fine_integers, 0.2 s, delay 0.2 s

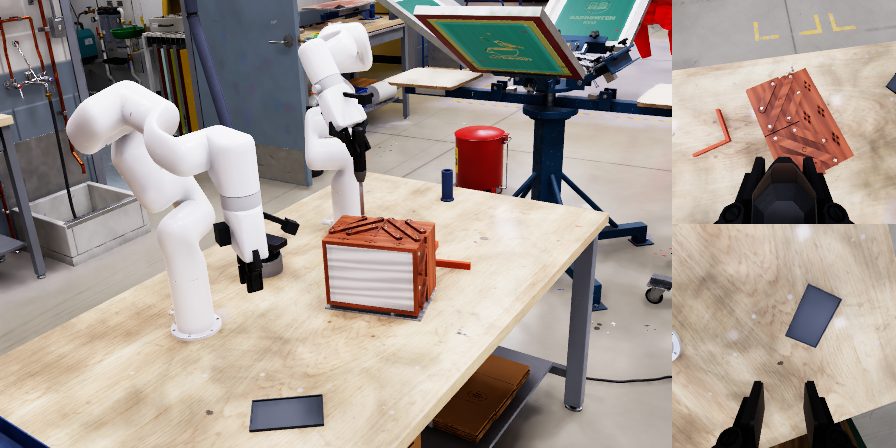R 400 -450 289, 0 0 -100, 88 -47 0, 34. L 301 68 399, 53 -9 -84, -15 -99 1, 32. Camera 1299 -1315 907, -57 73 -39, 80 59 -7
40023,-44995,28865,26900,16226,-27,3447,30103,6824,39909,29616,-2275,8611,3177

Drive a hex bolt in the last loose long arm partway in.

40026,-44987,28870,26896,16222,-31,3447,30439,6824,39906,29642,-2271,8583,0
